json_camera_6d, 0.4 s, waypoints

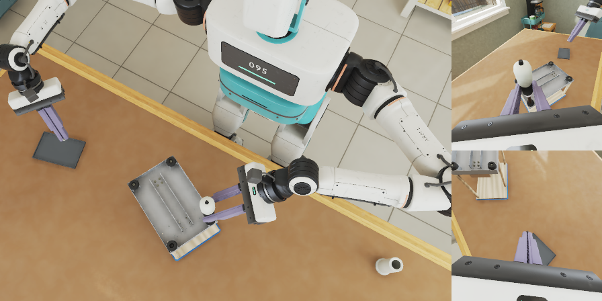R -468 -45 1132, 18 69 70, -92 36 -12, 2. L -42 144 944, -78 35 52, -18 -92 34, 29. Base. Camera 1220, 0 -34 -94
{"right": {"position": [-0.468, -0.045, 1.132], "rotation": [0.336, 0.624, -0.706, -0.924, 0.363, -0.119], "gripper": 0.002}, "left": {"position": [-0.042, 0.144, 0.944], "rotation": [-0.601, -0.174, -0.780, -0.181, -0.921, 0.345], "gripper": 0.029}, "base": [0.000, 0.000, 0.000]}

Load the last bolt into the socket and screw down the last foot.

{"right": {"position": [-0.409, -0.050, 1.120], "rotation": [0.540, 0.074, -0.838, -0.532, 0.802, -0.272], "gripper": 0.000}, "left": {"position": [-0.042, 0.146, 0.950], "rotation": [-0.610, -0.164, -0.775, -0.182, -0.923, 0.338], "gripper": 0.019}, "base": [0.000, 0.000, 0.000]}
